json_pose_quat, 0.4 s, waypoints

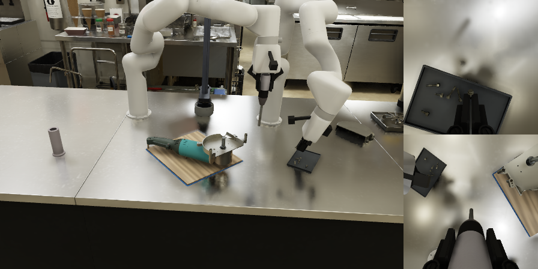R 331 240 279, 18 3 -98, 13 -99 -1, 38. L 398 409 60, -11 -30 -95, -99 16 6, 2. Camera 1468 48 674, -88 -3 -48, -5 100 3
{"right": {"position": [0.331, 0.240, 0.279], "rotation": [0.009, -0.994, -0.063, -0.093], "gripper": 0.038}, "left": {"position": [0.398, 0.409, 0.060], "rotation": [0.141, 0.643, -0.748, 0.081], "gripper": 0.002}}

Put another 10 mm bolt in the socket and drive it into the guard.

{"right": {"position": [0.330, 0.240, 0.281], "gripper": 0.000}, "left": {"position": [0.377, 0.366, 0.067], "rotation": [0.330, 0.630, -0.680, 0.177], "gripper": 0.000}}
